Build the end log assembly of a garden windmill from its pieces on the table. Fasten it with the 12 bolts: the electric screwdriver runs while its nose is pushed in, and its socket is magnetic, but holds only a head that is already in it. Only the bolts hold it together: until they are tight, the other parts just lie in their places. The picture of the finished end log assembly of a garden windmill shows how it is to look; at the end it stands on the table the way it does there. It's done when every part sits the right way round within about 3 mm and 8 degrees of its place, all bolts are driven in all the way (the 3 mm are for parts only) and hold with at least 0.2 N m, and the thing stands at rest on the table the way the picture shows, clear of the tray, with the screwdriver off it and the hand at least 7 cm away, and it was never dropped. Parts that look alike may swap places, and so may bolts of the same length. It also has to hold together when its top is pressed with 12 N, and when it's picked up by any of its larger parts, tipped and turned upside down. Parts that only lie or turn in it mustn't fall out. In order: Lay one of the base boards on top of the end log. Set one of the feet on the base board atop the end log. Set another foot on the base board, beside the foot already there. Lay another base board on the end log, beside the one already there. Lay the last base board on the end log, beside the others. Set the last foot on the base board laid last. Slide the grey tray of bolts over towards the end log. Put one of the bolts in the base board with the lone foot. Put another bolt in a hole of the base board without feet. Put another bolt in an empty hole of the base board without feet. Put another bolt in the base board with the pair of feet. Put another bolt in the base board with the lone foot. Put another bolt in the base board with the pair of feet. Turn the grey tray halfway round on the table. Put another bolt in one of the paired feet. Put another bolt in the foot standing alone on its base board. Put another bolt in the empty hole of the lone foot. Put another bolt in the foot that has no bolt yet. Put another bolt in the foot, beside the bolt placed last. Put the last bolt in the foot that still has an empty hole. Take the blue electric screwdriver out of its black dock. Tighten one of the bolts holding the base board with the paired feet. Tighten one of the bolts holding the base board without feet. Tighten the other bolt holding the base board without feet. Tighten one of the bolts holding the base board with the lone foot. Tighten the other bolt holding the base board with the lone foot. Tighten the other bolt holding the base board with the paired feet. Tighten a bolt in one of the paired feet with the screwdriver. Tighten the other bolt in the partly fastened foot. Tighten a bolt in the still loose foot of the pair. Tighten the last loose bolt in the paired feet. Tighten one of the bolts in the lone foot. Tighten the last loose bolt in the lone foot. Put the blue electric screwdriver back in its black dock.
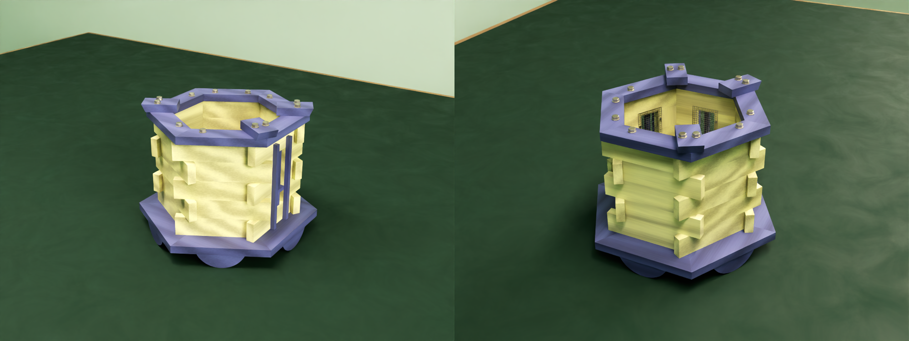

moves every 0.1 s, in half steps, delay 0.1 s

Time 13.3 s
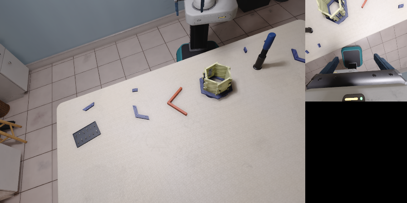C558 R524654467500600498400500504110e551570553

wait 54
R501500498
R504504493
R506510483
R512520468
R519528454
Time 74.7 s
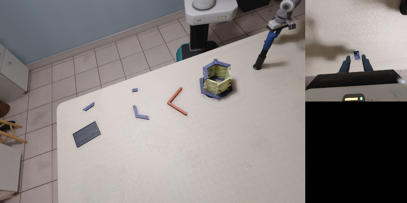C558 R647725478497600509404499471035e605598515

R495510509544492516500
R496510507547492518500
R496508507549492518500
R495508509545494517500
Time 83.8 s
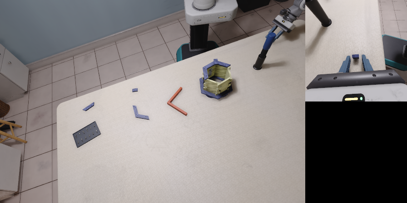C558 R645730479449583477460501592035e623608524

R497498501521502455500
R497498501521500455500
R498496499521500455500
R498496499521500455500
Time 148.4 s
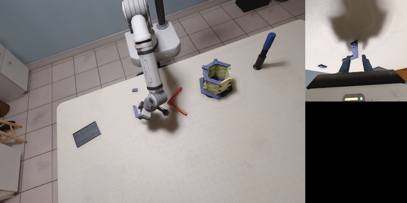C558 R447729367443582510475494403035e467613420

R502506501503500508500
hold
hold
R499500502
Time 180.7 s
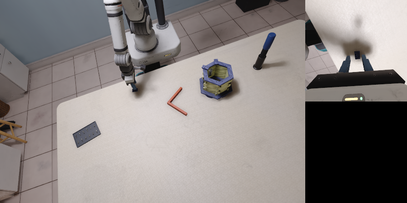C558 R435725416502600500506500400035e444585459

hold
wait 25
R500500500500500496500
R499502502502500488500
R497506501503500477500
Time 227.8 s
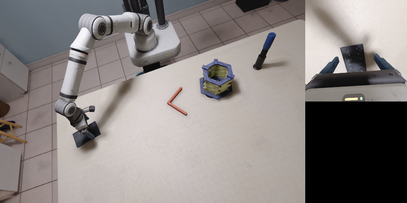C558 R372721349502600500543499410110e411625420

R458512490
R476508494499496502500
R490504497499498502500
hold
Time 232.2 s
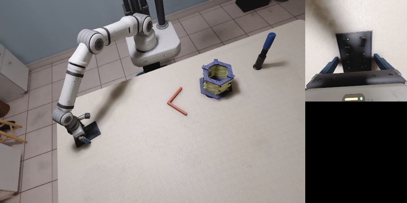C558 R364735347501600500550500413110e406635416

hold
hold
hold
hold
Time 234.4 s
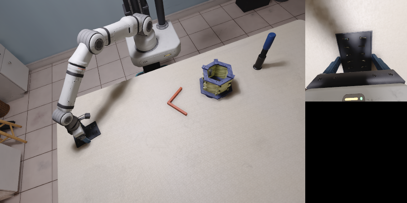C558 R364735347501600501550500413096e406635416

R524484497500494500500
R535482493500492500500
R545482492498492499500
R556486491498490499500
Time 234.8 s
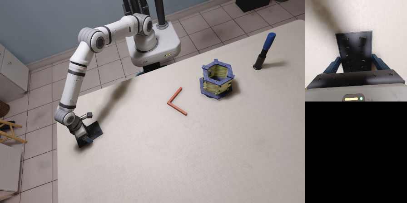C558 R370732345501600501553500415096e410631416

R562492489500488500500
R565494486500488500500
R567492487500488500500
R567492487500488500500
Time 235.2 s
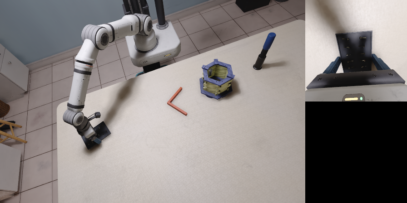C558 R383732343501600500560500420096e418628415

R567494487500488500500
R568494486500488500500
R567492487501488498500
R567492487501486498500
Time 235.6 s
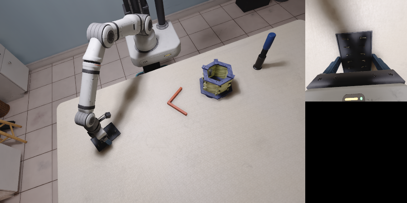C558 R398732340501600500567500426096e425626413

R567494487500486500500
R569492488500488500500
R568492490500488500500
R568494490500488500500
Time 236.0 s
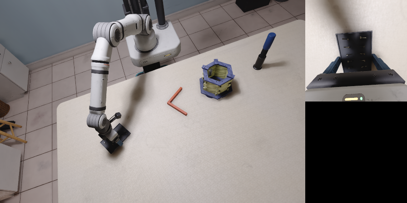C558 R412732337501600501574500433096e433625411

R568494490500488500500
R568492490498488499500
R569492493498486499500
R570492495500486500500
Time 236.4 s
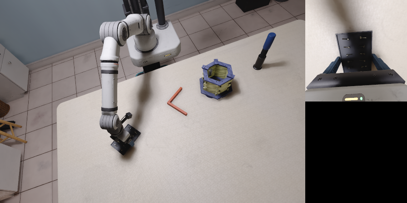C558 R427732334501600500580499440096e440625411

R570494495500488500500
R567494496500488500500
R569492497501488498500
R570492495501488498500
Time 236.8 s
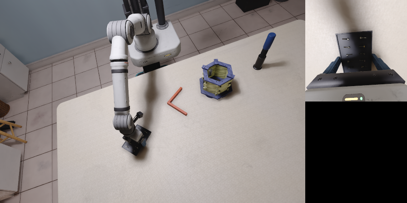C558 R441732333501600501586500448096e448625410

R570494495500486500500
R568494495500486500500
R571492494500488500500
R570492495500488500500
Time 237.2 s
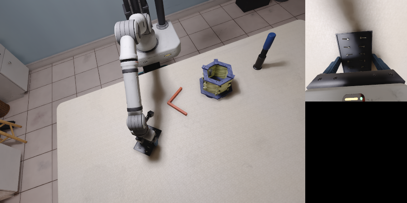C558 R456732331501600501590500457096e456626409

R570492495500488500500
R568492495498488499500
R570492495498488499500
R569492497500486500500
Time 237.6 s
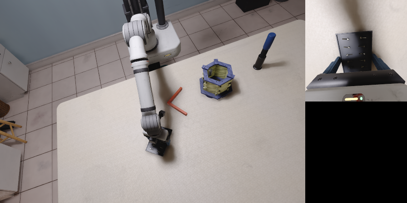C558 R471732330501600501594500466096e464628409

R568492495500486500500
R568494495500488500500
R568494495500488500500
R567492496500488500500
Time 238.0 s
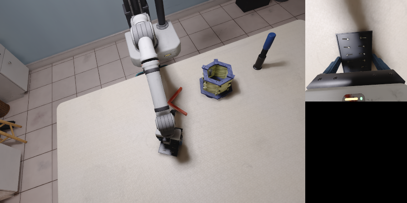C558 R486732329500600501597500475096e472632408

R567494496501488498500
R568494495499488497500
R568494495498486499500
R570492495500486500500
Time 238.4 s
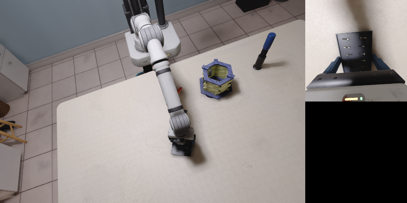C558 R501732327501600501599499484096e479637407

R569492497500488500500
R567494496500488500500
R567494501500488500500
R564492506498488499500
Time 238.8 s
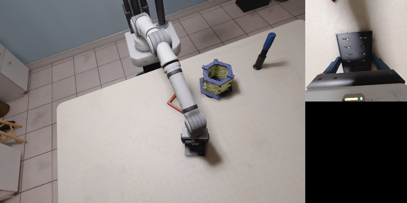C558 R515732326500600501600500494096e487645407

R561492513498488499500
R556490522500486500500
R551492531500486500500
R550494539500488500500
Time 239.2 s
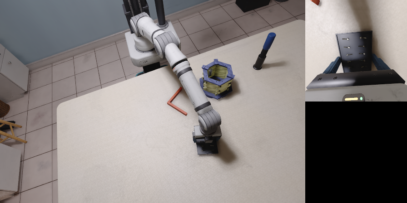C558 R528732329500600501600500504096e493646409

R548492547500488500500
R548492552501488498500
R544490554501488498500
R541492555500488500500
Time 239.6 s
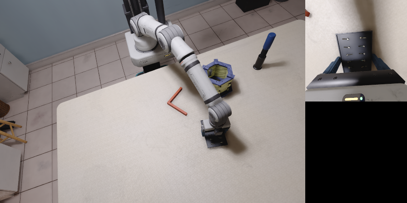C558 R539732339501600501599499513096e498640414

R544492554500486500500
R542492549500488500500
R536494543500490500500
R528496537500492500500
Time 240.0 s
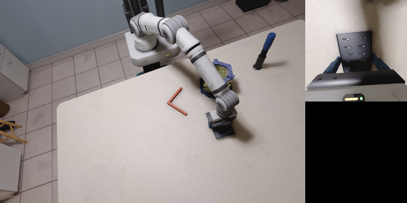C558 R548732349500600501598500522096e503635420

R523496530500492500500
R518496523
R512498515
R504500509500498500500
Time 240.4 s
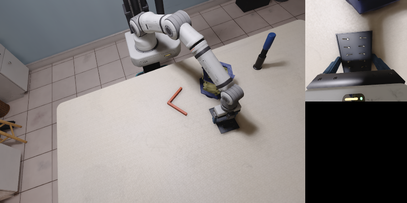C558 R553733355500600501597500526096e505634422

R500500504
R499500502
R500500500
hold
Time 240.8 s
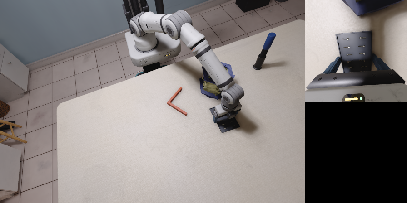C558 R553735356500600501596500527096e506635422

R500496500
hold
hold
R499498502
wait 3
R499498502500500500514
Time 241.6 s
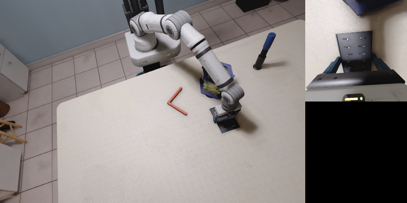C558 R553735356500600501596500527096e506635422

R499502502
hold
hold
hold
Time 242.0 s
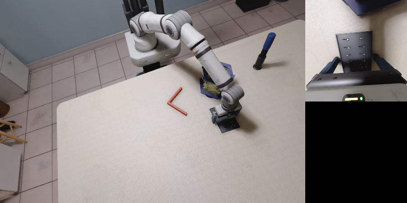C558 R553735356500600501596500527110e506635422

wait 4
R499492502
R498480504
R496464507
R495454513
R496456516
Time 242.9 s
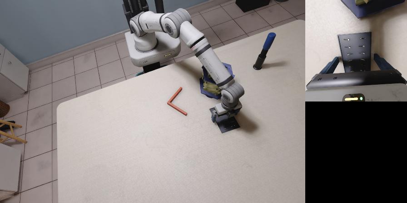C558 R552730357500600500596500527110e504630424

R497466514
R498480508
R498490504
hold
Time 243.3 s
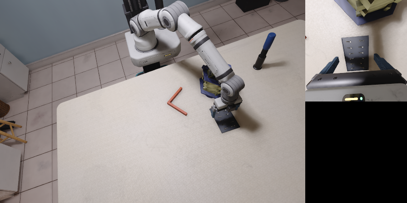C558 R552724359500600500596500527110e503626426

hold
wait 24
R500498500
R500494500
R500490500503504499460
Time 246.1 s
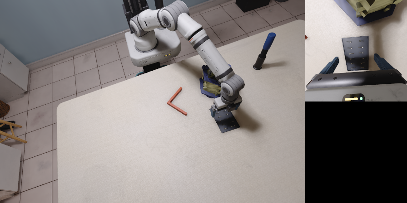C558 R552723359500600501596500527110e503626426

R498486499504516500460
R496482500505528498460
R491480500509544496460
R489478499513560496460
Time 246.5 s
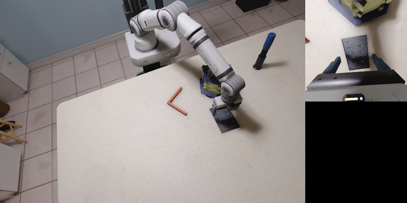C558 R551720360502600504599498512089e502625426

R488480498517572498460
R489482499521580498460
R488484498523584498460
R486486497525584499460
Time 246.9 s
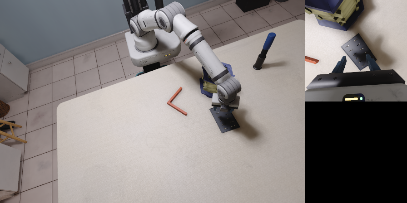C558 R549716360510598515590498458053e498626422

R485488499526584502465
R483488498528584503500
R484492496529584504500
R484496496530584507500
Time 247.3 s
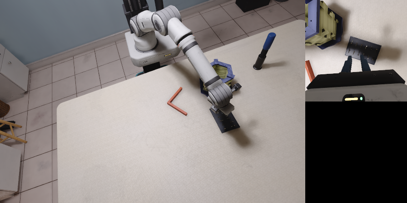C558 R548713360521595525548512413017e493626419

R482498495534582508500
R482498495536582509500
R483500494537580510500
R488502496540578509500
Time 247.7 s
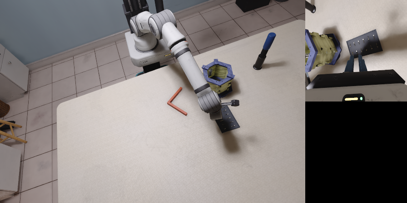C558 R545712358533589531489537408013e488628416

R492508498542576510500
R496512500542576510500
R500516500544574511500
R502518501548572511500
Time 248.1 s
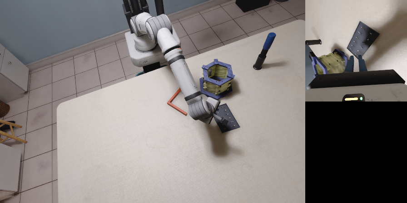C558 R544714356546581535441558444013e484630413

R502520501550572512500
R504520502552570513500
R504518500553568511500
R504520497554568512500
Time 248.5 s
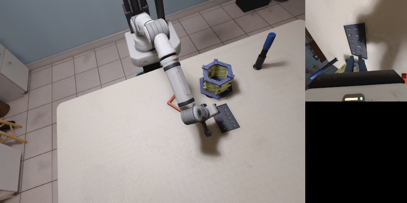C558 R545719355558572537421561505013e482633410

R504520497557568511500
R504520500559566512500
R503520499562562511500
R502518496560560511500
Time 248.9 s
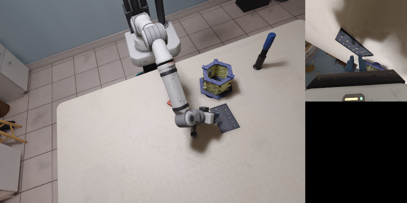C558 R545724353570563534434539565013e479636408

R502516496552552509500
R502512501544542507500
R500508500531530505500
R501506498519518503500
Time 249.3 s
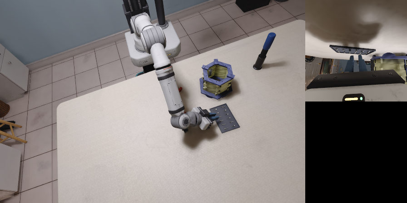C558 R544728353578555529462505592013e478637407

R501502498510508503500
R500502500
hold
hold
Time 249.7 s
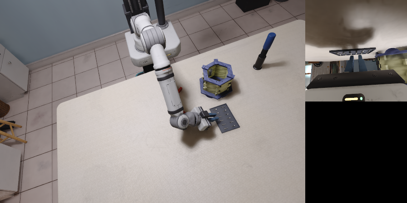C558 R544729353579554528467499594013e478637407

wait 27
R504500502
R507502504
R514508507500498500500
R520512508
